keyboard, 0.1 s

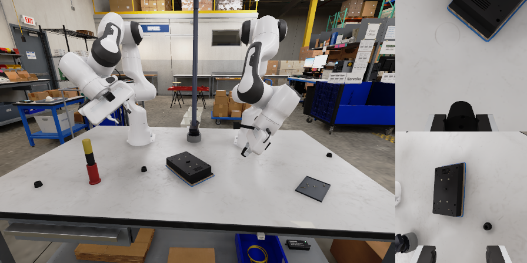R -297 187 703, 67 74 -4, -63 53 -57, 46. L 199 321 661, -50 87 3, 16 6 98, 27. Camera 487, 0 34 94, 100 -1 0

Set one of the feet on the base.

R> d23 r2 w1 i3 e2 l5 L> a17 r14 w3 i1 q1 j5 x26
